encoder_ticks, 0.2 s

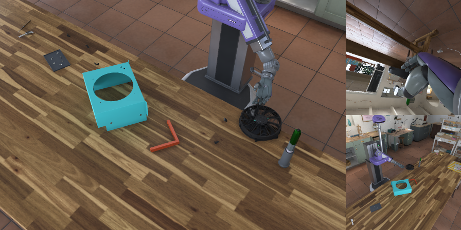R joints -77 46 37 -102 -65 -27, 362 394 22, 90 1 44, 41 35 -84, 54, tips 15 13 122, 21 82 123, 4 82 123, -13 83 120, -28 84 106. Torso joints 650. Base. Camera 1576 777 1344, -51 -37 -77, -59 81 0
1172,2576,37,890,1308,1735,54,15,13,122,21,82,123,4,82,123,-13,83,120,-28,84,106,650,0,0,2048

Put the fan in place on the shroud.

1182,2565,39,854,1329,1653,54,15,13,122,21,83,123,4,83,123,-13,83,120,-28,84,106,650,0,0,2048
